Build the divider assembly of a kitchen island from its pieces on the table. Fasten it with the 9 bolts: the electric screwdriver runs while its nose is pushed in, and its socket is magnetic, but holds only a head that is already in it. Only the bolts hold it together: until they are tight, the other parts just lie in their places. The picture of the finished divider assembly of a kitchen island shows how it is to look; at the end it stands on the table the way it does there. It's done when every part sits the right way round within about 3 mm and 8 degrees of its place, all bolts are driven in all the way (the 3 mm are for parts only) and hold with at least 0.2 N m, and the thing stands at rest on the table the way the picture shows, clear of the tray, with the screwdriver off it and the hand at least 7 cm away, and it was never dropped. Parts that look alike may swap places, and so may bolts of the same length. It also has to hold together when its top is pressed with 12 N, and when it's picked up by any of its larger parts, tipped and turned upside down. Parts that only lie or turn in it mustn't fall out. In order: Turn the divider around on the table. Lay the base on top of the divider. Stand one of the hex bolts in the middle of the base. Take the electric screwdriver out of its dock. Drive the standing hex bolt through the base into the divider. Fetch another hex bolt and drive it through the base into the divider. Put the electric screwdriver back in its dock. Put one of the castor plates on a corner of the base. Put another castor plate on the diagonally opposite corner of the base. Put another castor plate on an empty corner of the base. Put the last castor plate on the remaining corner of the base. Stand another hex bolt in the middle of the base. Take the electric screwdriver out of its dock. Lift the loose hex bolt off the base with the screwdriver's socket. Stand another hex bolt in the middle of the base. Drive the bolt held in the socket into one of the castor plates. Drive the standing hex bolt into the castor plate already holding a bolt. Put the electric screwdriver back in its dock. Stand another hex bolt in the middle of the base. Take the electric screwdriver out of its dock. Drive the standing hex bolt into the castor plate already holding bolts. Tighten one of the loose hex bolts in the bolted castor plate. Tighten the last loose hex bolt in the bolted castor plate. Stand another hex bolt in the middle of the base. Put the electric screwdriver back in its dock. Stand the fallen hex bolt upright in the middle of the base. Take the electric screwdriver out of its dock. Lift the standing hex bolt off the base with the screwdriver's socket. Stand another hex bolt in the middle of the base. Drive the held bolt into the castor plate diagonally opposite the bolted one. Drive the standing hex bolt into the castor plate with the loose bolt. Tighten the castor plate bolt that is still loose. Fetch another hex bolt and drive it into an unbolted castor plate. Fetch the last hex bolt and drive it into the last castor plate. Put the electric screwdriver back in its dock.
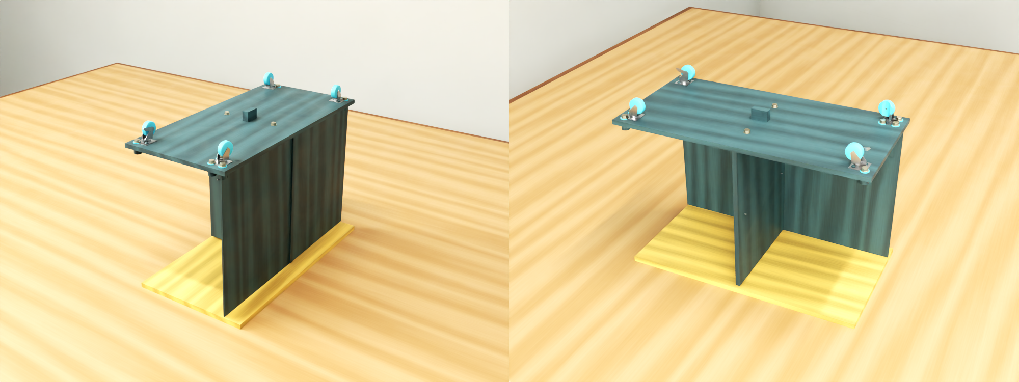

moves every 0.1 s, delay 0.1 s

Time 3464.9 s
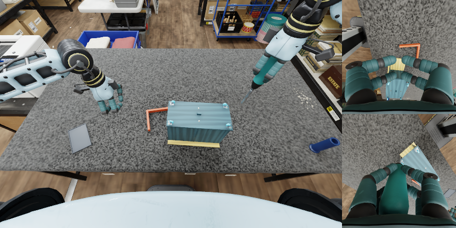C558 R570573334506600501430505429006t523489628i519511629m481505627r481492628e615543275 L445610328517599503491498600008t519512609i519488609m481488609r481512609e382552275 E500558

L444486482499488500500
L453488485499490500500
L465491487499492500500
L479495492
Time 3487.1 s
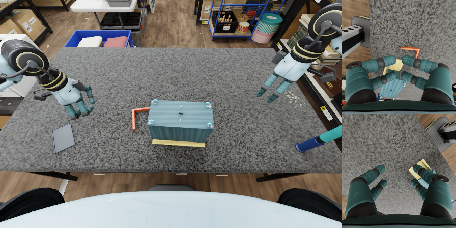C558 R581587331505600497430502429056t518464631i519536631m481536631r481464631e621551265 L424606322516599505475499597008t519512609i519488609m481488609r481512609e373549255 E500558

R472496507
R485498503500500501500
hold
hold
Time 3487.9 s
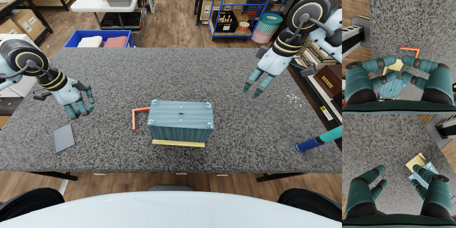C558 R571586333505600497430501429056t518464631i519536631m481536631r481464631e616551274 L424606322516599505475499597008t519512609i519488609m481488609r481512609e373549255 E500558

hold
hold
hold
hold
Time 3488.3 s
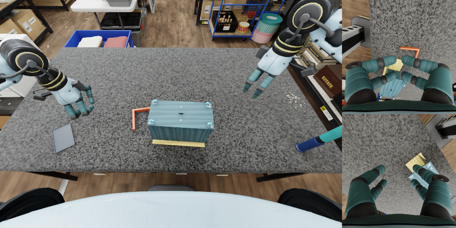C558 R571586333505600497430501429056t518464631i519536631m481536631r481464631e617551274 L424606322516599505475499597008t519512609i519488609m481488609r481512609e373549255 E500558

done
